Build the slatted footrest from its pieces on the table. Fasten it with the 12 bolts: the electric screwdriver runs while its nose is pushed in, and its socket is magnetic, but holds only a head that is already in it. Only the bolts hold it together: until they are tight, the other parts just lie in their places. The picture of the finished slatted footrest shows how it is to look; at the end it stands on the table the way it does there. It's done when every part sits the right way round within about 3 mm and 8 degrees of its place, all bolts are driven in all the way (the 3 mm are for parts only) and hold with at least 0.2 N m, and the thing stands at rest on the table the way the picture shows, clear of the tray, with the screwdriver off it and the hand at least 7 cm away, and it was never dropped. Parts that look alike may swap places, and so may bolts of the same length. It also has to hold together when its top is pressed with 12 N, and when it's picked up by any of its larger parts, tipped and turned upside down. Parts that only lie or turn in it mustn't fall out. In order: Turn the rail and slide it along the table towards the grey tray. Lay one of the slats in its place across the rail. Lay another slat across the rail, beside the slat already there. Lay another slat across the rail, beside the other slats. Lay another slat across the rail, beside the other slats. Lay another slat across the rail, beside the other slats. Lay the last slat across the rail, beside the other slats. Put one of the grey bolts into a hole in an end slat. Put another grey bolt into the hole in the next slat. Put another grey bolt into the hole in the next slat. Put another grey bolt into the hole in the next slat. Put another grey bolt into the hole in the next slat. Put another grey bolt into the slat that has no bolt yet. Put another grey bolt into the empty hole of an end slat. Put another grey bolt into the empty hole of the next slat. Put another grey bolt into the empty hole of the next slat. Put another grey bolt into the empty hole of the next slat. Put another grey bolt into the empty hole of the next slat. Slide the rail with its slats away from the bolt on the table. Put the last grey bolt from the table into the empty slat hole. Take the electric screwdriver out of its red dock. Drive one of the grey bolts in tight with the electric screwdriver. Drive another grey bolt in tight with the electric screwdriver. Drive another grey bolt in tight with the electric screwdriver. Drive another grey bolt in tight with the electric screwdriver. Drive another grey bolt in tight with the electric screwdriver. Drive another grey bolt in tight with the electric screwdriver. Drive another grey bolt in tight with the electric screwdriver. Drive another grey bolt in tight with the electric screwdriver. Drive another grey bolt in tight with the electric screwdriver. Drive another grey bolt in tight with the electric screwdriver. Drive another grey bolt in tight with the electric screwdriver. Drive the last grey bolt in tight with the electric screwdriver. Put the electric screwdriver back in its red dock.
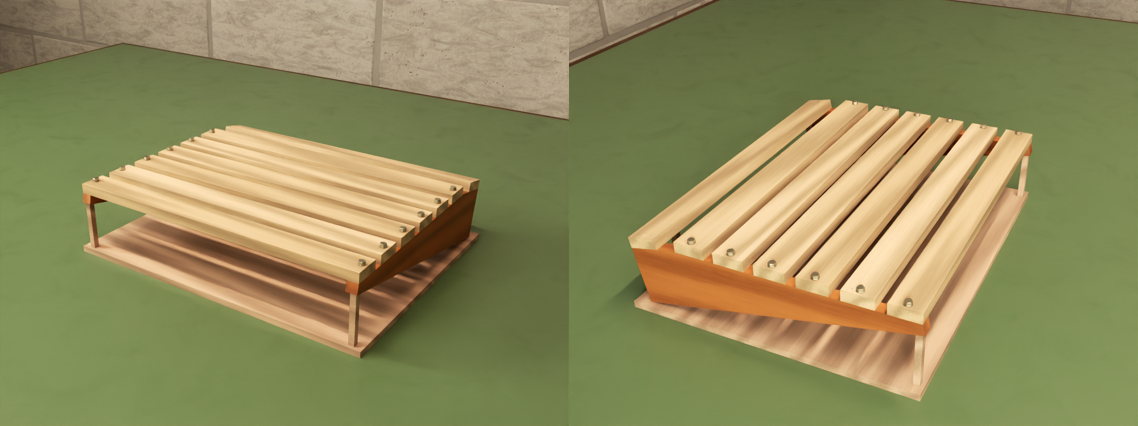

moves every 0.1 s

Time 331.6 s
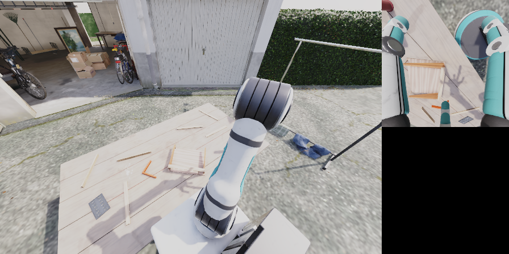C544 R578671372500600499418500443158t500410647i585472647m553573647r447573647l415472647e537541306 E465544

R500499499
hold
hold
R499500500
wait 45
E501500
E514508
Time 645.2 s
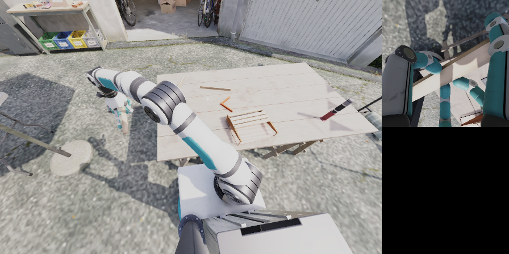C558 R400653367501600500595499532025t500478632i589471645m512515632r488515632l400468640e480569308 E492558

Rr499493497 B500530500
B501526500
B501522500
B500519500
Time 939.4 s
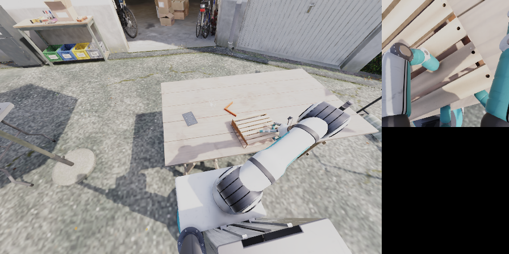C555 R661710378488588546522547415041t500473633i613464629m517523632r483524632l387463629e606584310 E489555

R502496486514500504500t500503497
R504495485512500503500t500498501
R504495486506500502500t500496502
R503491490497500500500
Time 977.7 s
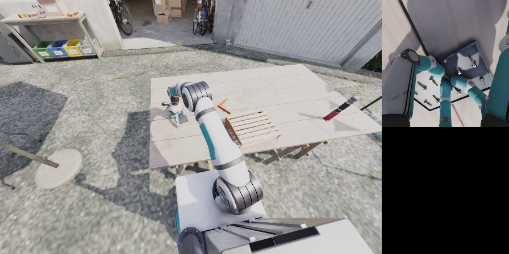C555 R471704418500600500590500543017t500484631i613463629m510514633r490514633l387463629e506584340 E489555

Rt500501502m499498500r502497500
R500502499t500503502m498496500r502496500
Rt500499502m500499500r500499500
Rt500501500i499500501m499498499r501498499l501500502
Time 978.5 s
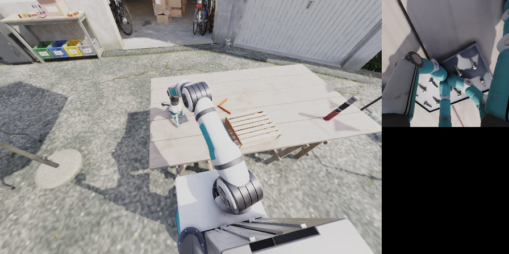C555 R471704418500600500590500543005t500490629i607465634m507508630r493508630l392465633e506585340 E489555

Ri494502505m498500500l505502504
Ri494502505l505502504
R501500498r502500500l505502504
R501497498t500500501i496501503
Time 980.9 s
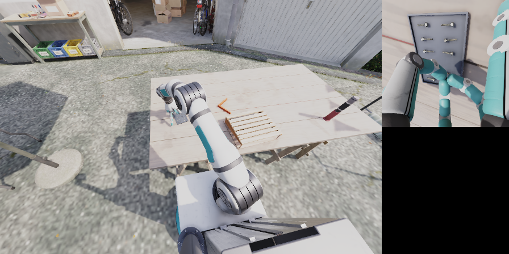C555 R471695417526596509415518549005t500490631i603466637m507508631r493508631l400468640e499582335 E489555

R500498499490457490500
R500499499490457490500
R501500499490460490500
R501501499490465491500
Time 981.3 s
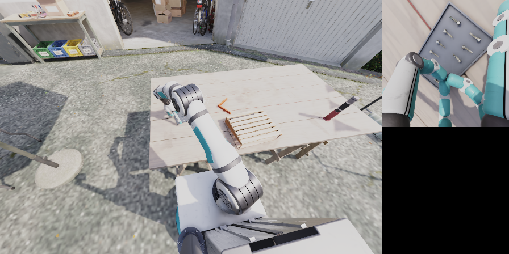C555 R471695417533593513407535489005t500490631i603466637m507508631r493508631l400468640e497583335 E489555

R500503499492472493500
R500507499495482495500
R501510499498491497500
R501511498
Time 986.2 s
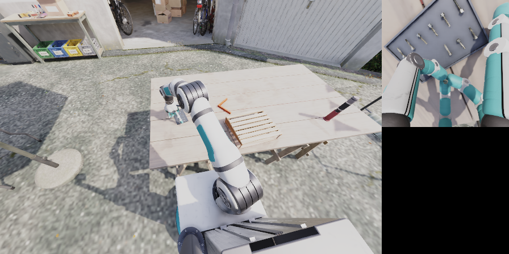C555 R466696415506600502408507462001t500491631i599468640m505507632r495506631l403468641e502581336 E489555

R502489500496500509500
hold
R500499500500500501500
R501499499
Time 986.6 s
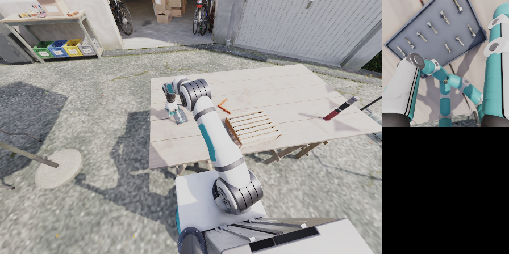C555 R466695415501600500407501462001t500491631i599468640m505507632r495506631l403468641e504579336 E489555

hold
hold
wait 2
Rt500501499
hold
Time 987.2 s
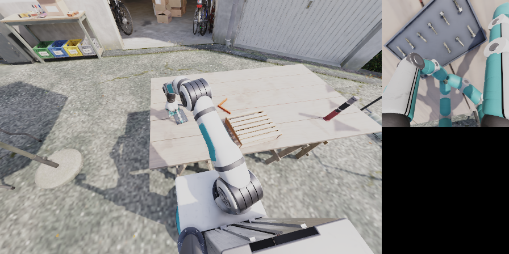C555 R466695415501600500407501462001t500491631i599468640m505507632r495506631l403468641e504579336 E489555

hold
Rt500501500
hold
hold
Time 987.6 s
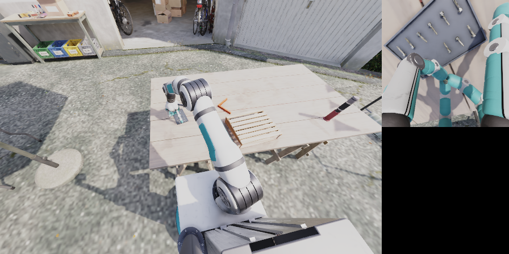C555 R466695415501600500407501462001t500491631i599468640m505507632r495506631l403468641e504579336 E489555

hold
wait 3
Rt500501499
hold
hold
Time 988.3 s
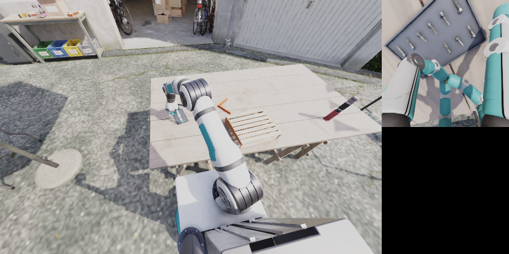C555 R466695415501600500407501462001t500491631i599468640m505507632r495506631l403468641e504579336 E489555

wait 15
Rr502499499
hold
Rm498500500
hold
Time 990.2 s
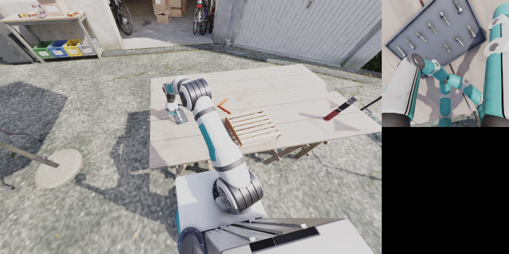C555 R466695415501600500407501462001t500491631i599468640m505507632r495506632l403468641e504579336 E489555

hold
Rm499499499r501499499
hold
hold
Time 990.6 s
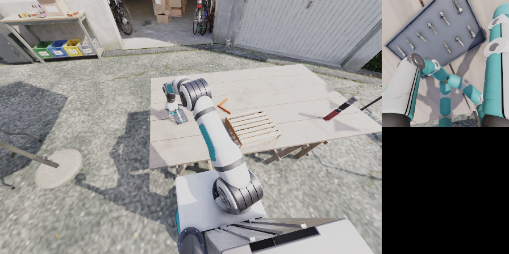C555 R466695415501600500407501462001t500491631i599468640m505507632r495506632l403468641e504579336 E489555

hold
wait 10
R503497499
R508492499
R514485499
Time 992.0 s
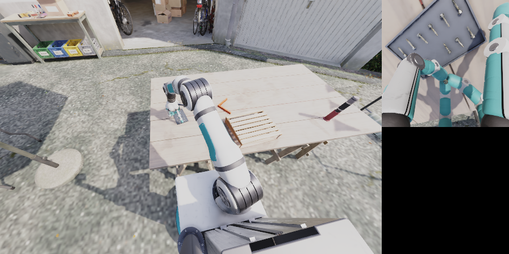C555 R467694415501600500407501462001t500491631i600468640m505507632r495506632l403468641e505578336 E489555

R522477499500501500500
R530470499
R537467497
R542467496
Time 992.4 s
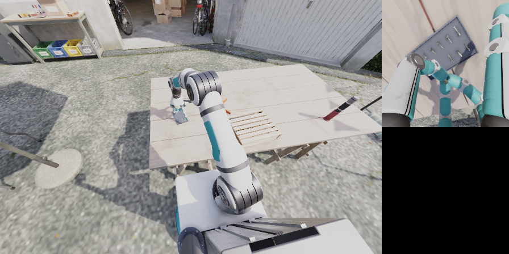C555 R479683414500600500407500463001t500491631i600468640m505507632r495506632l403468641e512568332 E489555

R545470495500501500500
R547475495
R549481495499501499500
R551488496499501499500
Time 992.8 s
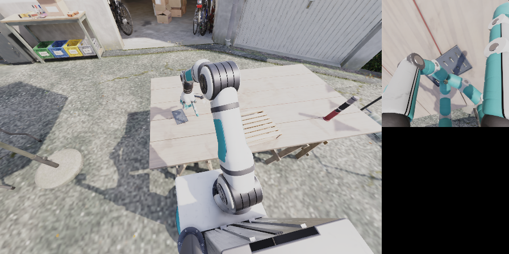C555 R498672412500600500407500464001t500491631i600468640m505507632r495506632l403468641e522558327 E489555

R554494497
R556497496500501500500
R556498496500502500500
R556498496
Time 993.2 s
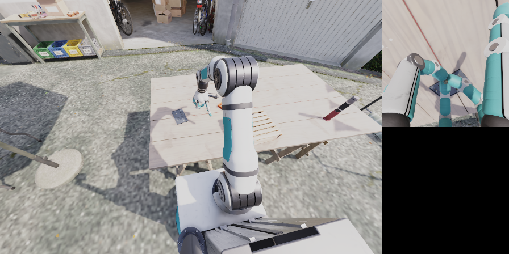C555 R521671411500600500406500466001t500491631i600468640m505507632r495506632l403468641e531553325 E489555

R556500495
R556500495500501499500
R555499496
R555498497500501500500
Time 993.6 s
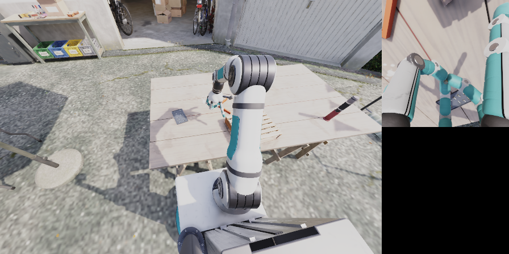C555 R544671409500600499406500467001t500491631i600468640m505507632r495506632l403468641e541552324 E489555

R555499497500502500500
R555500496
R554500496500501499500
R554499495500501499500
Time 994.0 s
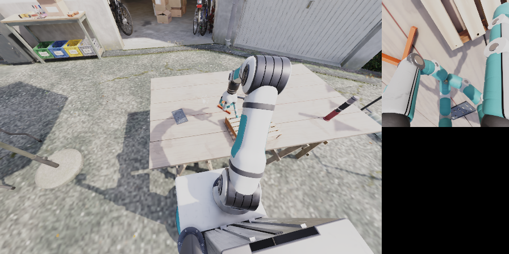C555 R567671407500600499405500469001t500491631i600468640m505507632r495506632l403468641e550553324 E489555

R554499495
R554499494500501500500
R554499495500502500500
R555499496
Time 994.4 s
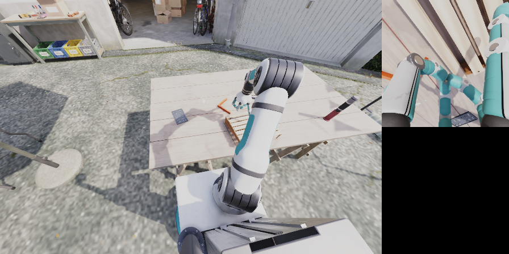C555 R590671405500600499404499471001t500491631i600468640m505507632r495506632l403468641e560555324 E489555

R555499497500501499500
R555500496
R554500495500501499500
R553502495
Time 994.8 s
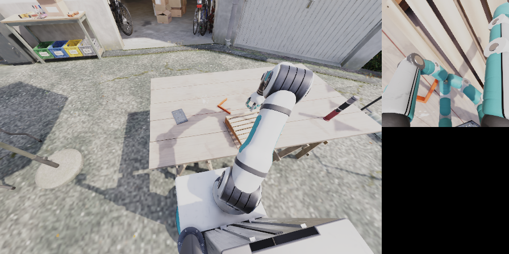C555 R613671404500600499404500472001t500491631i600468640m505507632r495506632l403468641e570561324 E489555

R552506496501501500500
R548510496
R542512496500501499500
R533511497500501499500
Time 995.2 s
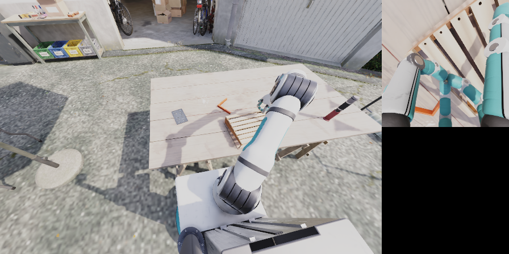C555 R634675402500600499404499473001t500491631i600468640m505507632r495506632l403468641e581570326 E489555

R523508498
R512504498
R504501499
hold
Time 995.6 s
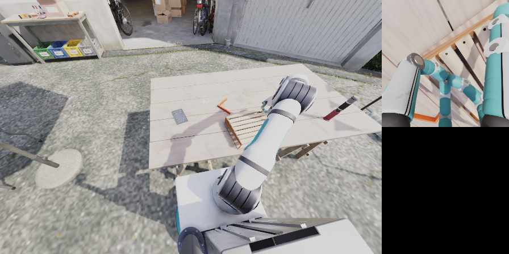C555 R641678402500600499404500474001t500491631i600468640m505507632r495506632l403468641e584575327 E489555

hold
hold
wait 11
Rm498499499
hold
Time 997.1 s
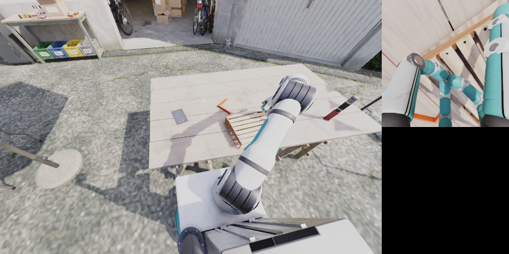C555 R641678402500600499404500474001t500491631i600468640m505507632r495506632l403468641e584575327 E489555

hold
hold
Rr502499499
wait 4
R500499500
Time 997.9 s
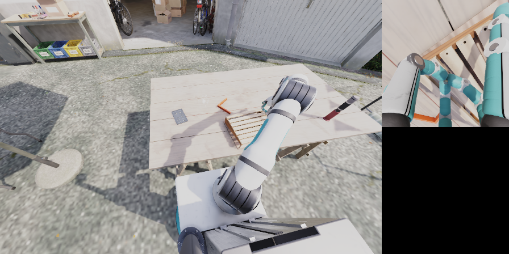C555 R641678402500600499404500474001t500491631i600468640m505507632r495506632l403468641e584575327 E489555

R500498505500501500500
R501498510
R501499515
R502499517
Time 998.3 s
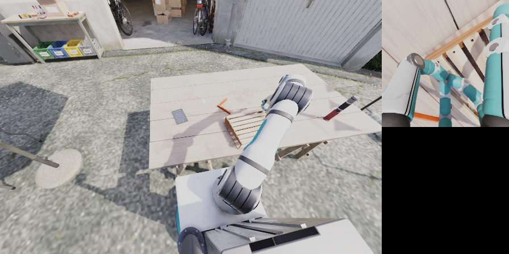C555 R641678406500600499403500474001t500491631i600468640m505507632r495506632l403468641e585579329 E489555

R502499515500501500500
R501499510
R500499504
Rt500501500
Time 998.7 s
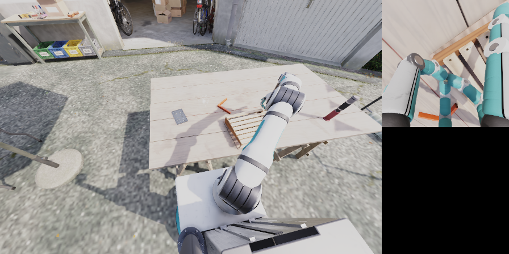C555 R642678411500600499403500475001t500491631i600468640m505507632r495506632l403468641e586585332 E489555

hold
hold
hold
hold
Rt500502499
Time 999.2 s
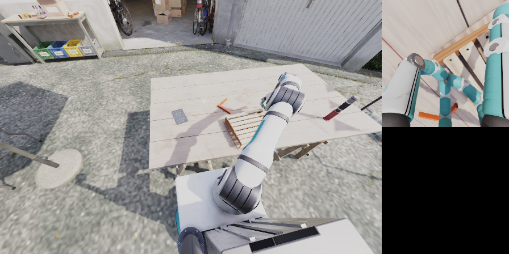C555 R642678411500600499403500475001t500492631i600468640m505507632r495506632l403468641e586585332 E489555

hold
hold
Rr502498498
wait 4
R500501498
R500505496
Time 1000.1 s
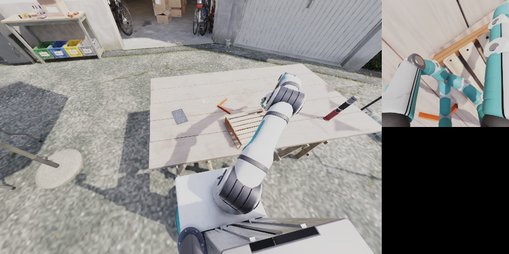C555 R642678411500600499403500475000t500492631i600468640m505507632r495506632l403468641e586585332 E489555

R501511493
R502514491
R502513492
R501508496
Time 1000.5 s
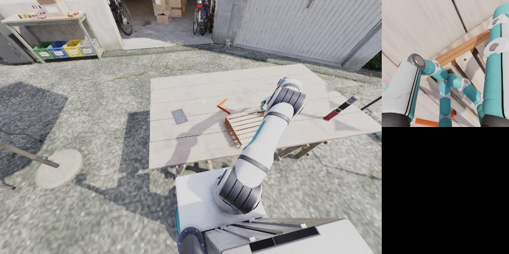C555 R643684408500600499403500475000t500492631i600468640m505507632r495506632l403468641e587585331 E489555

R500504498
Rr503499498
hold
hold
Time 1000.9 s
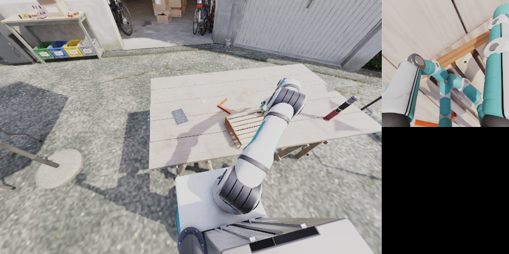C555 R643685408500600499403500475000t500492631i600468640m505507632r495506632l403468641e587586331 E489555

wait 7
R498499500
R498501500
R498503499
R499503499
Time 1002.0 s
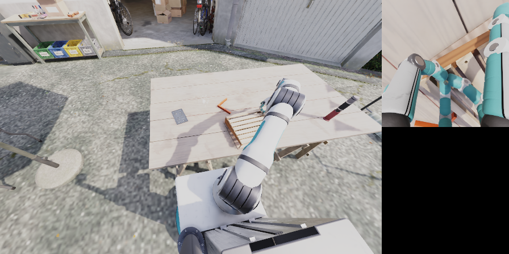C555 R643686408500600499403500475000t500492631i600468640m505507632r495506632l403468641e587586332 E489555

hold
hold
hold
Rm497500499
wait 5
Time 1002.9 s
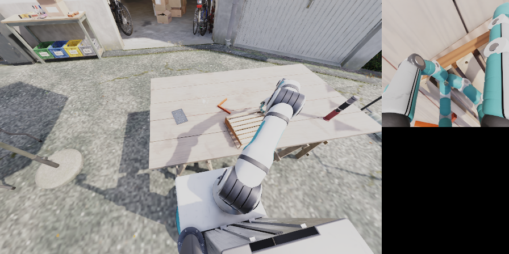C555 R643686408500600499403500475000t500492631i600468640m505507632r495506632l403468641e587586332 E489555

R499498498
R499495498
R500494498
hold
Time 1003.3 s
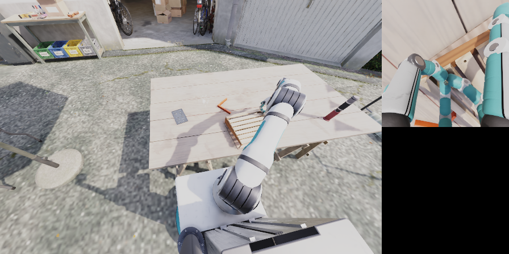C555 R643685408500600499403500475000t500492631i600468640m505507632r495506632l403468641e587586331 E489555

hold
hold
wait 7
R499499499
R498500499
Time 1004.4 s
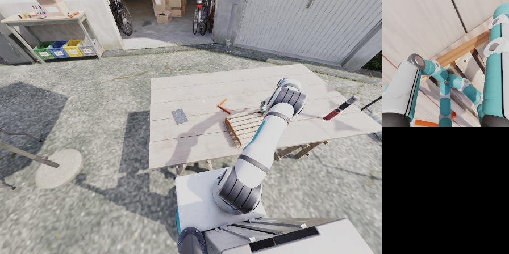C555 R643685408500600499403500475000t500492631i600468640m505507632r495506632l403468641e587585331 E489555

R498501499
R499501499
R499501499
R499501499
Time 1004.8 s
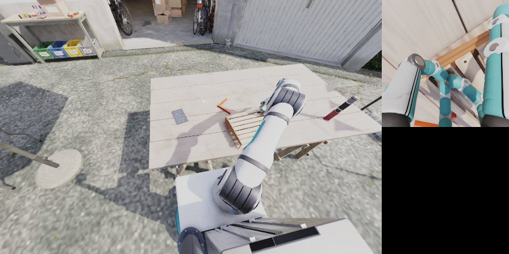C555 R643686408500600499403500475000t500492631i600468640m505507632r495506632l403468641e587586332 E489555

R499501499
Rr501498499
hold
hold
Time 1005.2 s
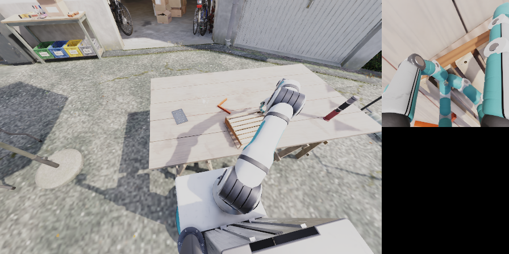C555 R643686408500600499403500475000t500492631i600468640m505507632r495506632l403468641e587586332 E489555

Rr502499499
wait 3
Rm498499499
hold
R499497498
R499494498
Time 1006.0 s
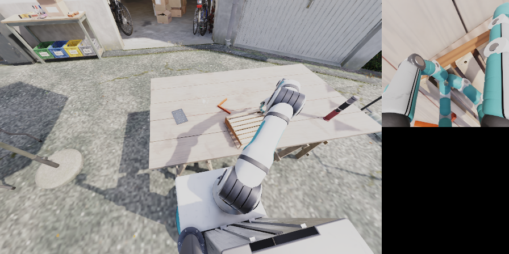C555 R643686408500600499403500475000t500492631i600468640m505507632r495506632l403468641e587586332 E489555

hold
hold
hold
hold
